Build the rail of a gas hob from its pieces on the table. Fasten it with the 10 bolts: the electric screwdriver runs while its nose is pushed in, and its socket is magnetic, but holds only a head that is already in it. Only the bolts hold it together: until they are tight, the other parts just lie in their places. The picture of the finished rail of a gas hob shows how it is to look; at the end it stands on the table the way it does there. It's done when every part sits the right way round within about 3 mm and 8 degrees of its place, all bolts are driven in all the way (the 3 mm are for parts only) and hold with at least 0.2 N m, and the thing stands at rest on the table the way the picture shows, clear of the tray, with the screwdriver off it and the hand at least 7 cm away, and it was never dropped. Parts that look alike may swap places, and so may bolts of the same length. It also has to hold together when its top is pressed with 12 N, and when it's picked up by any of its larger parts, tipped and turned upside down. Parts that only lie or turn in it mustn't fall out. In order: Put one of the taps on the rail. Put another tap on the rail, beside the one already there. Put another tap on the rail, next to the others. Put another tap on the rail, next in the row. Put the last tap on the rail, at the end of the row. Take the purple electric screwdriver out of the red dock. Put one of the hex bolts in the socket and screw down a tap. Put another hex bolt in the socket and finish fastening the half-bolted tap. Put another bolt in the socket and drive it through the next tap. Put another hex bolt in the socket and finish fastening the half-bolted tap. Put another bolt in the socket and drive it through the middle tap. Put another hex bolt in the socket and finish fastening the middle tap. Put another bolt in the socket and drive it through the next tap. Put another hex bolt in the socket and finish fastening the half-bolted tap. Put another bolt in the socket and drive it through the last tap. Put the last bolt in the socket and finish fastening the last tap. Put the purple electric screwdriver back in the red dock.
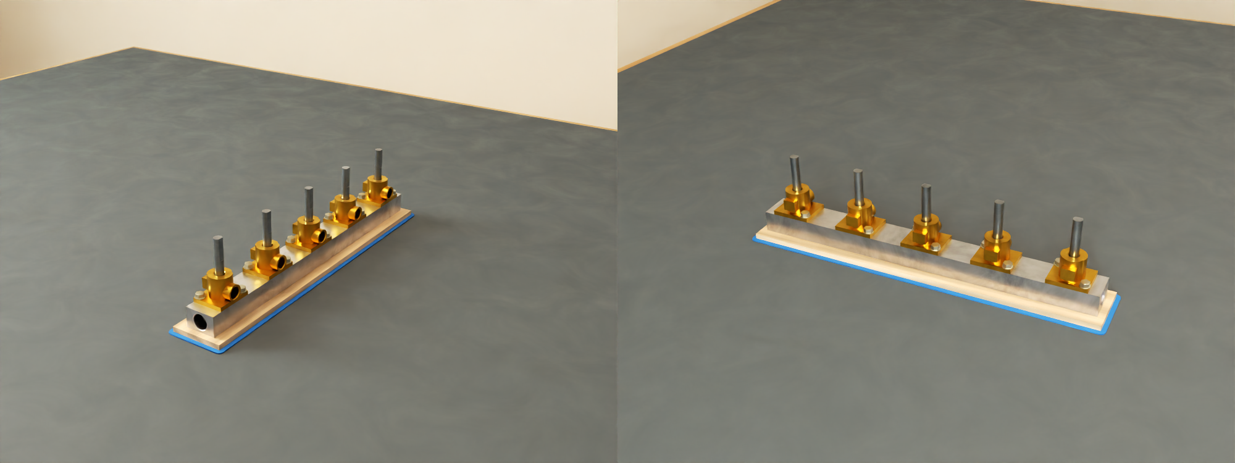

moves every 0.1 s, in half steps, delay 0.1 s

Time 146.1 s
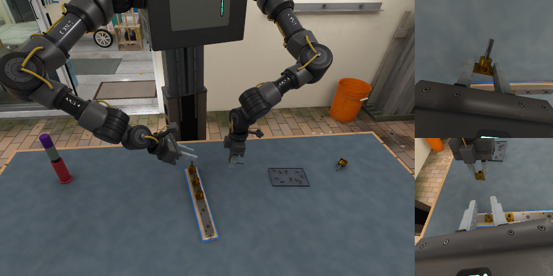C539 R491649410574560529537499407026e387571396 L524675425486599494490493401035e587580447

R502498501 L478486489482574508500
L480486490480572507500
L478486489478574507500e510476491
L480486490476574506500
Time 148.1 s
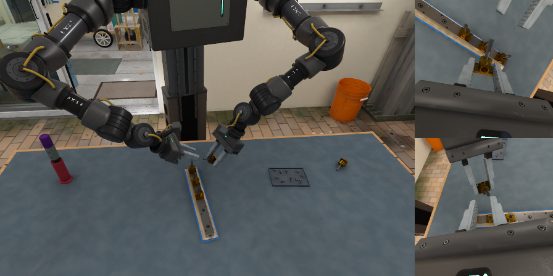C539 R491649410573561529537500407026e388571395 L505663415446581478449489585035e591568443

L494496498485520501500
L496496499e504508506
hold
L499498502498500499500
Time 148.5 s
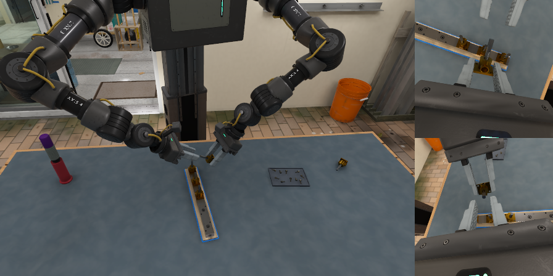C539 R491649410573561529537500407026e388571395 L503662414443579478463499593035e592569444

hold
hold
hold
hold
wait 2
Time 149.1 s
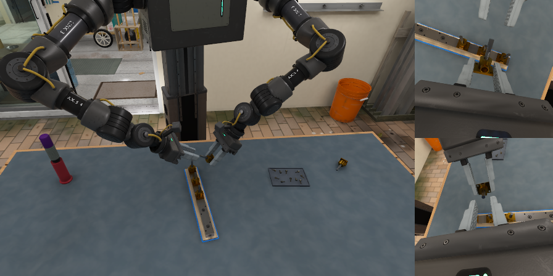C539 R491649410573561529537500407026e388571395 L503661414443579477463500593035e592570444

hold
L500500500
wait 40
R504502501
R510506506
R520514510500502500500
R527520513
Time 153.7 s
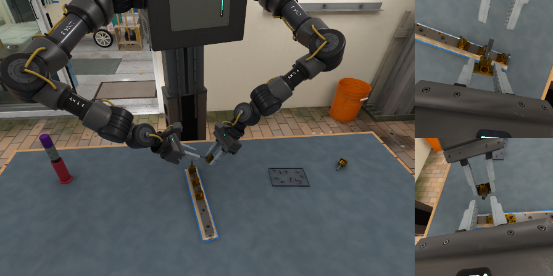C539 R492650410573561529537500407026e388571395 L503661415443579477463500593035e592570444

R529522513
R528522511
R526522510
R521518508
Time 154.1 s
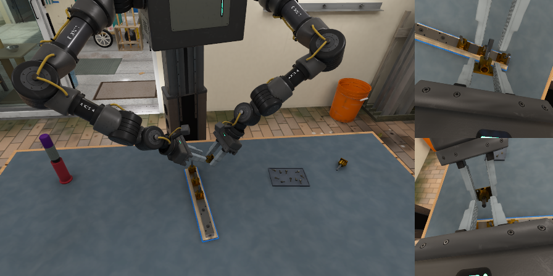C539 R499655413574561529536500407026e395577395 L503661415443579477463500593035e592570444

R515512506498500499474
hold
hold
hold
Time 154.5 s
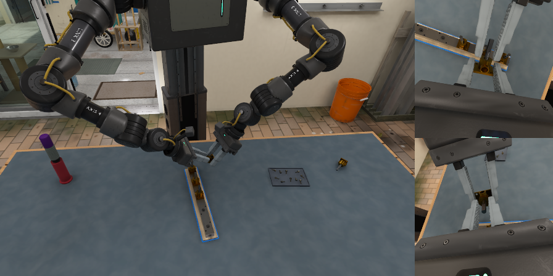C539 R501656414574561529536500407012e397579395 L503661415443579477463500593035e592570444

hold
hold
L500500500500500500515
hold
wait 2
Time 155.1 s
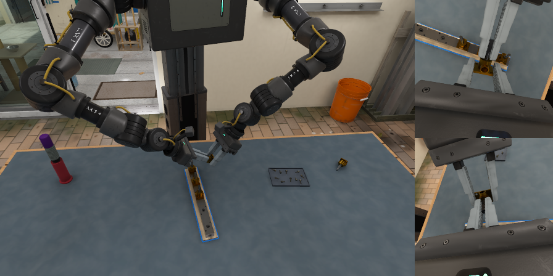C539 R500657414574561528536500407007e396579395 L503662414443579477463500593043e592570444

hold
hold
R498502499 L504496501
R491516495502502501500 L511484504
R487528484507508505500 L527470508500500500496
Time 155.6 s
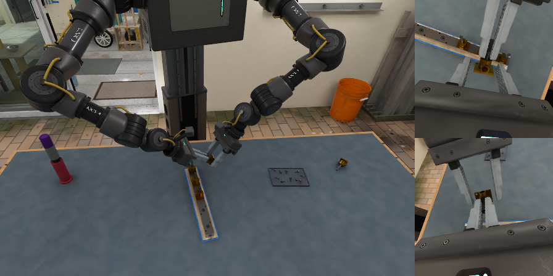C539 R500657414574561529536500407007e397579395 L503661415443579477463500593050e592570444

R498534467520520516500 L546454515503500499500
R514532452532532527500 L569456520503498497500
R526528444538542534500 L591478520507496492500
R530524443541548537500 L610506521511494489500
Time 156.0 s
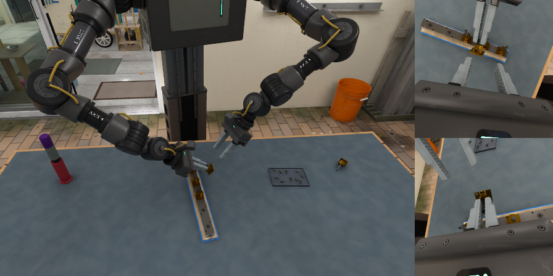C539 R500664407570566527520518404007e400580395 L514653418444580477462500592046e601563447

R527522446539552537500 L612520520511492487500e561492547
R524520449538552536500 L612524520511492487500
R521518452538554536500 L614524522511492487500
R520514454536556535500 L615522519509492487500
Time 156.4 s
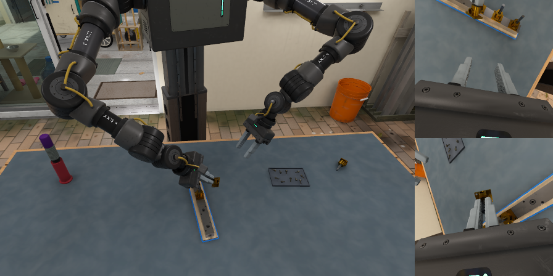C539 R506668395560577523475546415007e413582392 L539657422453587482456496590046e615559457

R517514457533558536500 L615524519510490485500e545496550
R513512462530560533500 L615524519512490485500
R509510465528560532500 L615522519511490487500
R506508468528562532500 L613520518509492487500
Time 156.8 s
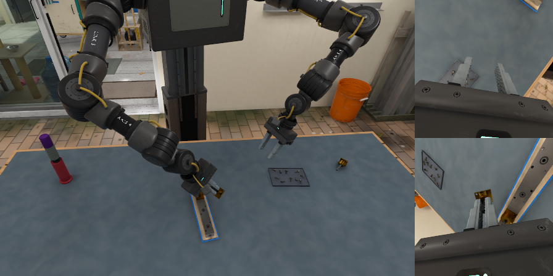C539 R509671387549585519434551445007e423582391 L561662426463592485450493586046e624557467

R504506472526564532500 L615522519508492484500e530500544
R501506475525564531500 L617522519510490485500
R499504476521566529500 L618524522509490487500
R497500480519566529500 L617522519508490486500
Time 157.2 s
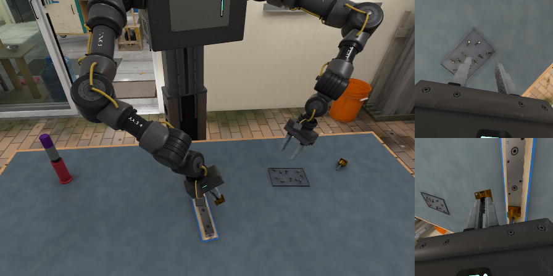C539 R510672381538591515409540488007e431583391 L584666430472596489444493583046e629557474

R492498482517566528500e535494498 L615522519508490484500
R491496486515568527500 L616520517508490484500
R487494489513570527500 L618520517508490484500
R485494494511570526500 L615520519508490486500e507512520
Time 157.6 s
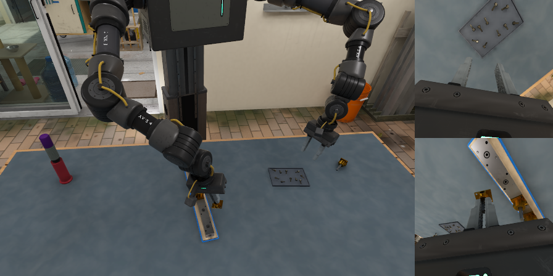C539 R508672379527596510407523529007e436582391 L605670433481598493439494579046e631556477

R482490495510570525500 L615522519508490486500
R481488499506570524500 L612522520508490486500
R477488504504570523500 L609520518506490485500
R474490507502570522500e514494497 L597516516506492485500
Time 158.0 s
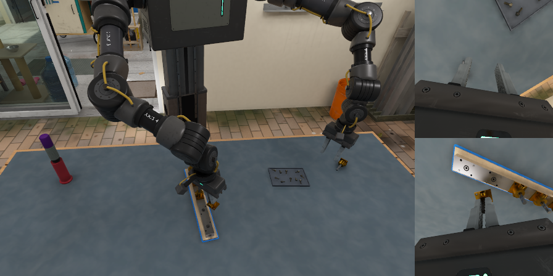C539 R505670378515599505429507570007e439583392 L627674437491600497433496574046e632558480

R473496509500568522500e517480489 L582514515505494487500
R477504508497558518500e518476488 L563512509504494491500
R480520507497546514500e519488496 L545508507503496493500
R486532503499532508500 L530506505
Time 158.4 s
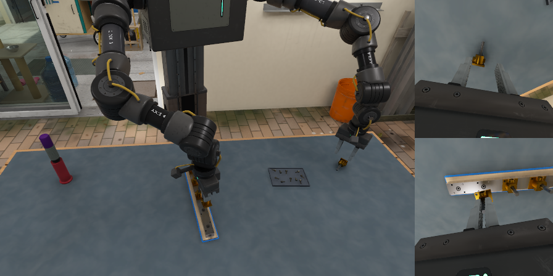C539 R500670379503600501465500594007e442580391 L642677439498600500429499571046e631561479

R493536502500516504500
R497528501 L504500501499498497500
R500514500498500499500
hold
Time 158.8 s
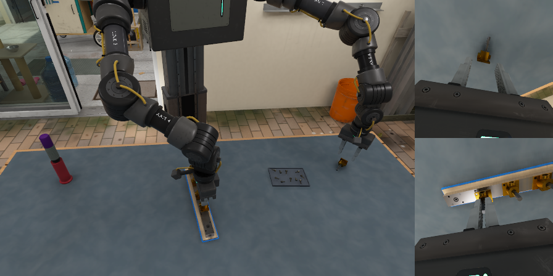C539 R499676380500600500475500597007e445582393 L645678440500600500429500570046e630562479

hold
hold
hold
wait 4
L500500500
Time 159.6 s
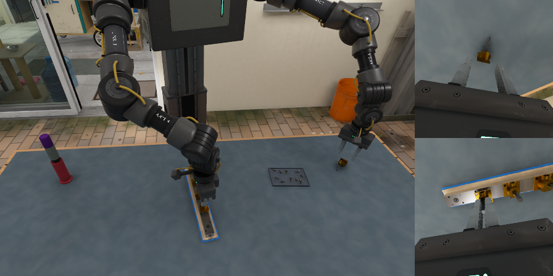C539 R498677380500600500475500597007e445582393 L645678440500600500429500570046e630562479

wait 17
R500504500500502500500
R500508500
R500508500501502498500
R500506500
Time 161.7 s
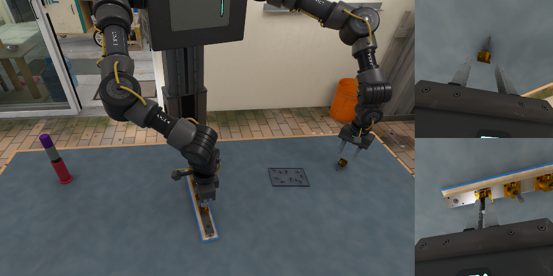C539 R499678380500600500476500597007e445583393 L645678440500600500429500570046e630562479

R498504499
R500504500
hold
hold
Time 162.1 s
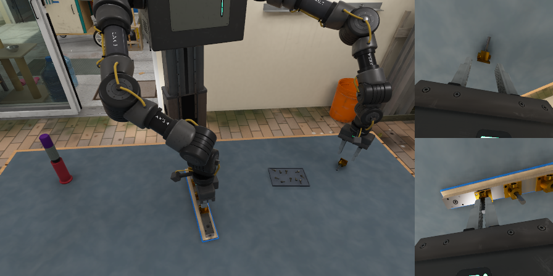C539 R498679379501600500476500597007e445583393 L645678440500600500429500570046e630562479

hold
hold
hold
hold
R500502500
hold
R498504499
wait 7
R497502497
R498502495
R497502490
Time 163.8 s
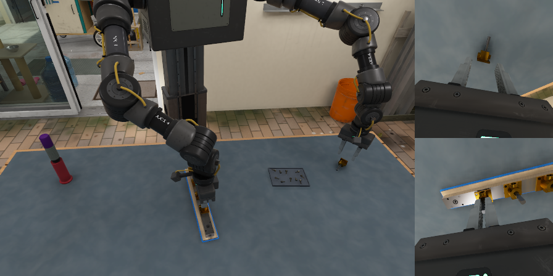C539 R498679379501600500476500597007e445583393 L645678440500600500429500570046e630562479

R499504491
R500502496500498500500
R500502500
R500502506498502499500
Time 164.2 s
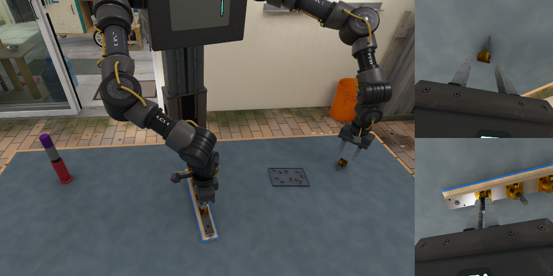C539 R498679378501600501476499597007e445583393 L645677440500600500429500570046e630562479

R496504509498504499500
R493504506500502500500
R494504500502498501500
R501504498
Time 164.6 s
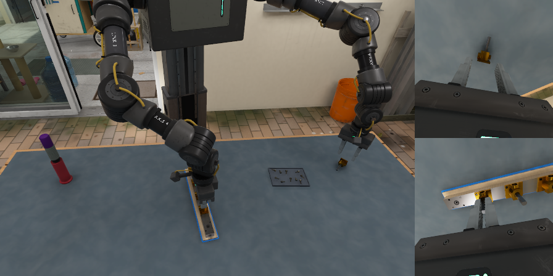C539 R498679379501600499477501597007e444584393 L645678440500600500429500570046e630562479

R507504498
R502504494
R498504495
R499504502500502500500
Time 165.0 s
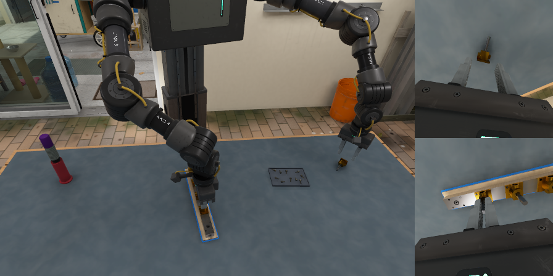C539 R498679379500600500476500597007e446583393 L645677440500600500429500570046e630562479

R504504506498504499500
R504504500498502499500
R503502497501498498500
R498502499501496498500
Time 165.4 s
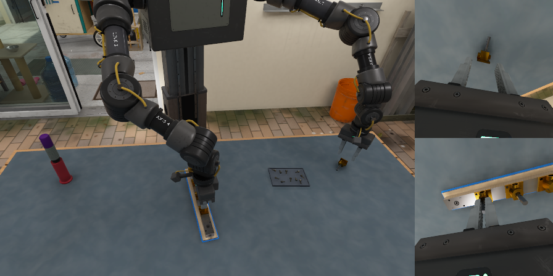C539 R498679379500600500477500597007e445584393 L645678440500600500429500570046e630562479

R494502504
R497502503
R500502500
hold
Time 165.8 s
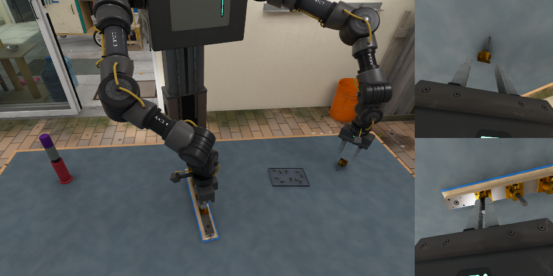C539 R498679379501600500475500597007e444584393 L645678440500600500429500570046e630562479

R500502500500502500500
hold
hold
hold
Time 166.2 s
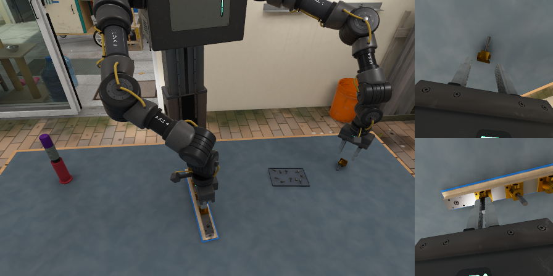C539 R498679379501600500476500597007e445584393 L645678440500600500429500570046e630562479

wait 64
R500502500500500500519
hold
hold
hold
hold
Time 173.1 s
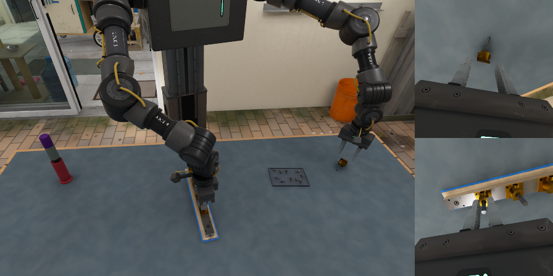C539 R498679379501600500476500597022e445584393 L645678440500600500429500570046e630562479

hold
L500500500
L500510500
L499522502
L499534502500502500500
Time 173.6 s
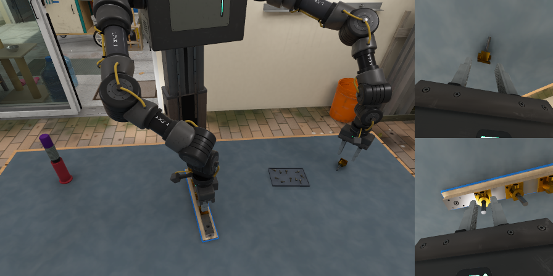C539 R498679379501600500476500597026e445584393 L645679440500600500429500570046e629563479

L499540502e481542495
L497542501
L499540502
L500532500500500500500
